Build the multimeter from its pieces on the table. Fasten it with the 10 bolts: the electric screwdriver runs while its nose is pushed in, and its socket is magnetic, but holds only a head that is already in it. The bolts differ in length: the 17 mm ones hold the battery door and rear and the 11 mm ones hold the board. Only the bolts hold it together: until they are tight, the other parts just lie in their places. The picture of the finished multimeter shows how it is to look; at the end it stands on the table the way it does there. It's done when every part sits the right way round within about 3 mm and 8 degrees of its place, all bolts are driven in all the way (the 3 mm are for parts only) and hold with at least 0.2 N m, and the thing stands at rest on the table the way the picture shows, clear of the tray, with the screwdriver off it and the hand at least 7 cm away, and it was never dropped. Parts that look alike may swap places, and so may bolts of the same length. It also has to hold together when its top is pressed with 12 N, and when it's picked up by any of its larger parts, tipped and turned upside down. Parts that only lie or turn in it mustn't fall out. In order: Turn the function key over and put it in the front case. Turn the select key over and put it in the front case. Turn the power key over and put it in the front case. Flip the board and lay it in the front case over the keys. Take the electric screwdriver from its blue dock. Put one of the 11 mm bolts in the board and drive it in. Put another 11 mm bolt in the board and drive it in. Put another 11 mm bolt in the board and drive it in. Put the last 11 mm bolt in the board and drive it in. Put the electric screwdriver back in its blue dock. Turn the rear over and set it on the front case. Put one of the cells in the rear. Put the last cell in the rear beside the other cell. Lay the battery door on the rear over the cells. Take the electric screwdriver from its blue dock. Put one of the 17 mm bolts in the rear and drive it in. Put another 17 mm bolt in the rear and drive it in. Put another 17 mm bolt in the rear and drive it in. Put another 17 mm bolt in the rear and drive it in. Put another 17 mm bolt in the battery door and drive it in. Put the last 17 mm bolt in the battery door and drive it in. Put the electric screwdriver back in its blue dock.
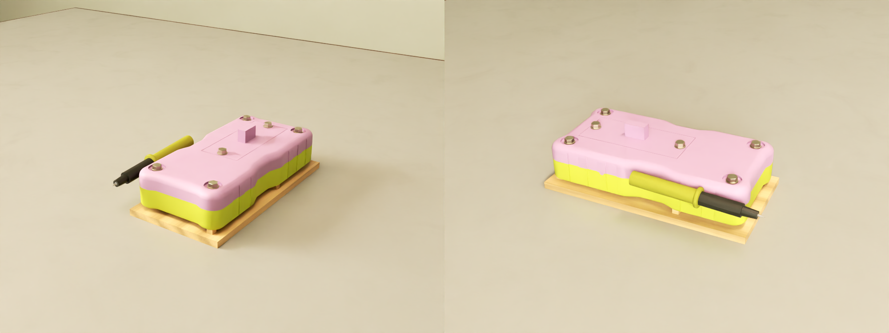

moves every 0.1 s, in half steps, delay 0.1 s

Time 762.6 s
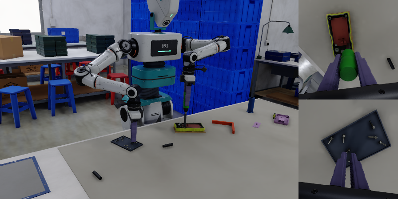C518 R479654559499600499477501597010e413576586 L552618602498600499508499400032e609536652

hold
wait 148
R500500500500502500500
R499500498500508500500
R499502498500518500500
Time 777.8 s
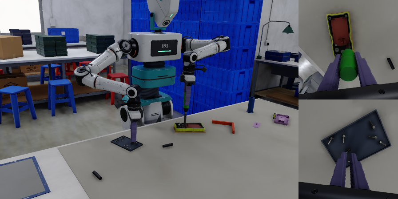C518 R479654559499600499478501598010e413576586 L552618602498600499508499400032e609536652

R500504496500528500500
R500506496500534500500e501500497
R500506496500538500500
R500504494500536500500
